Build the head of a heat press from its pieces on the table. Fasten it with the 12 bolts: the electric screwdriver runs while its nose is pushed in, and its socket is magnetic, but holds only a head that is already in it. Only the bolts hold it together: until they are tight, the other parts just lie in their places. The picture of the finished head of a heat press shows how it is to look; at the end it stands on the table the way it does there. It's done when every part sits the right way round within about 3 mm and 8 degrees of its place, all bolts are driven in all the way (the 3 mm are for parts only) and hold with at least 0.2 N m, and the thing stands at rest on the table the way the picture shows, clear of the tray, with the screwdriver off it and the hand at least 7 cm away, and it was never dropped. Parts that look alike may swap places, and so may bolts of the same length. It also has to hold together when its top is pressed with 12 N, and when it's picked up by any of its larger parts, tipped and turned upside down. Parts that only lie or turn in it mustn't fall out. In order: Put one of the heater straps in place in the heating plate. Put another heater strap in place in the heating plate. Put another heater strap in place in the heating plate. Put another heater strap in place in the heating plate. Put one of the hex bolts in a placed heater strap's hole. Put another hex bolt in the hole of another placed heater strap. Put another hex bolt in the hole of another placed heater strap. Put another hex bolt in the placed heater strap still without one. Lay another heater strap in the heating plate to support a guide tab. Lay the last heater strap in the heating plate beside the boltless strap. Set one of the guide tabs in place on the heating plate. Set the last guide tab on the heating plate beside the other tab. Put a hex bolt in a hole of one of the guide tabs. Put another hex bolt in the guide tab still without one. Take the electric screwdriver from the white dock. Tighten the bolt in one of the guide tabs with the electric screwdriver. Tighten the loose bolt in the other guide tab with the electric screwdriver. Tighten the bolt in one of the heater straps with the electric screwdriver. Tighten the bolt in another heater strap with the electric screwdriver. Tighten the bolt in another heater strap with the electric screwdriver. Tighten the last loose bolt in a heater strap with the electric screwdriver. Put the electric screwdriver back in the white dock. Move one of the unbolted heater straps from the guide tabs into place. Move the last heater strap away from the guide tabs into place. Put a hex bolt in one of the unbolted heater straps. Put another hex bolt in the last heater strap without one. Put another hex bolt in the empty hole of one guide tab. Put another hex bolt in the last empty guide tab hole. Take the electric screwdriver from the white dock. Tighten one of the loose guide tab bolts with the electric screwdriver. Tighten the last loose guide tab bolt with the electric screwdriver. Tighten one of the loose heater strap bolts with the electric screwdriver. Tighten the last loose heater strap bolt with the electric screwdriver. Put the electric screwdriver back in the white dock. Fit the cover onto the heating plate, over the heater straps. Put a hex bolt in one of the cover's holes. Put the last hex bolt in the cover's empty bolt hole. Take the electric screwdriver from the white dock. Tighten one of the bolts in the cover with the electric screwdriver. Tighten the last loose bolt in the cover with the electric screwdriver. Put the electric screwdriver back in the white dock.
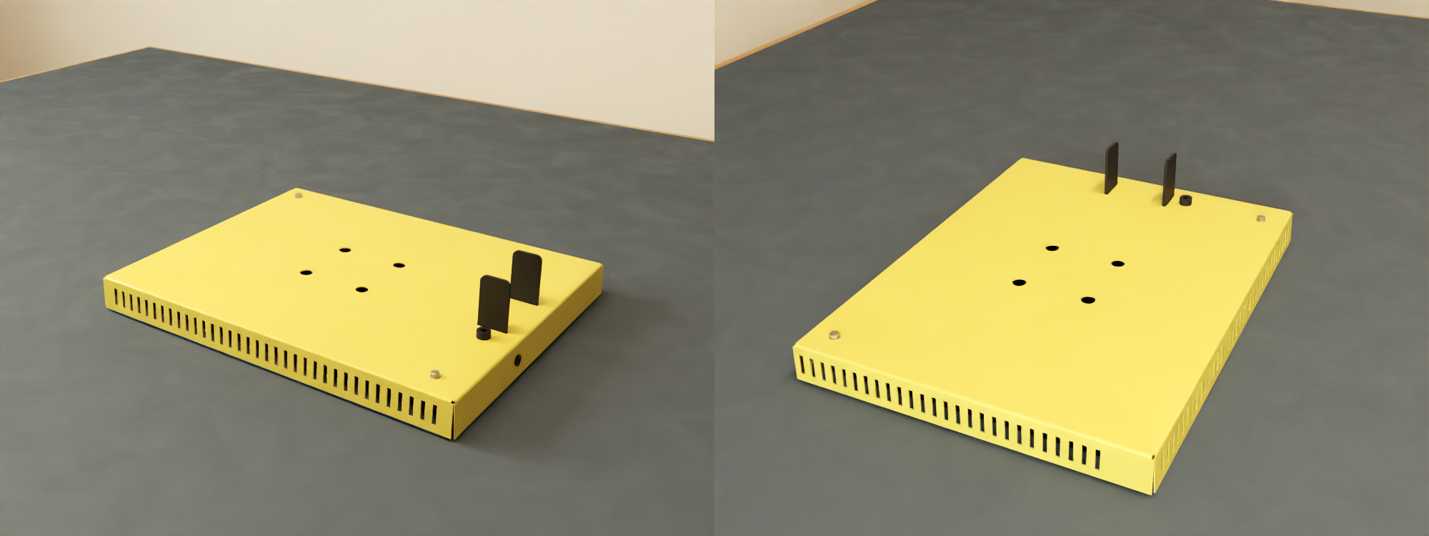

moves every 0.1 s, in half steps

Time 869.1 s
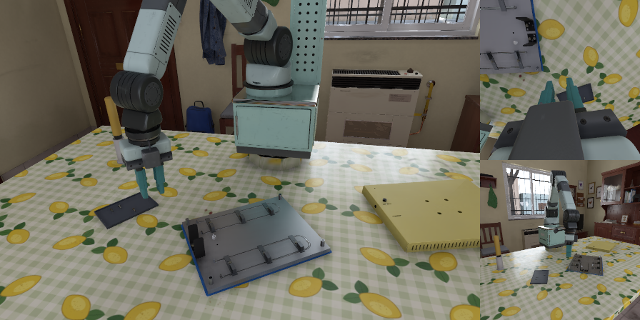C528 R447596405495600503415497447026e481477449

R421524570507482506500
R424532575509482505500
R425546577508482503500
R427560576508482503500
R438574573508484503500
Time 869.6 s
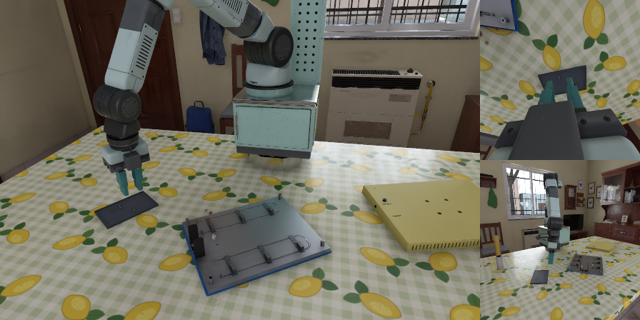C528 R430606422491599508424498436026e468483455

R455578561507486501500
R468568547504490500500
R478554529503494501500
R489536514
R497522503
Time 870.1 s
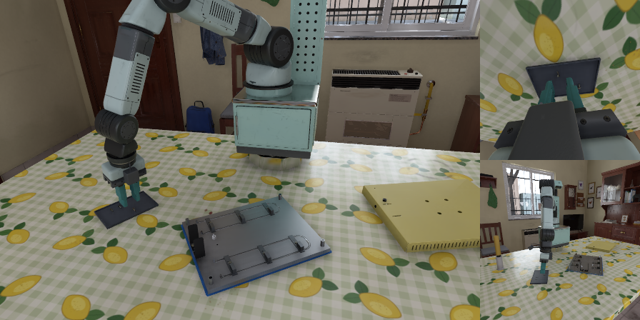C528 R422621433490599511429500430026e460494455

R498512501
R500508500
hold
hold
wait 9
R500500500500500500488
